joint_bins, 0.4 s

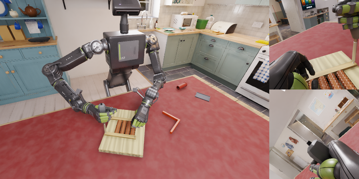R joints 19 71 -47 102 42 30 109, 488 -249 217, 25 97 6, 96 -26 10, 0, tips 15 51 123, 16 60 124, 6 43 78, -10 38 74, -22 36 71. L joints 39 1 -48 78 40 -49 22, 514 -163 79, -8 -51 -86, -84 50 -21, 3, tips 17 -34 107, 18 -60 108, 7 -43 75, -10 -40 66, -21 -39 59. Torso joints 403. Base. Camera 946 -368 681, -72 37 -58, 43 90 3

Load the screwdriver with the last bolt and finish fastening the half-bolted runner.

129 127 127 127 127 128 129 1 128 128 128 128 128 128 128 128 128 128 128 128 128 128 128 128 128 128 128 128 128 128 8 128 128 128 128 128 128 128 128 128 128 128 128 128 128 128 128 128 128 128
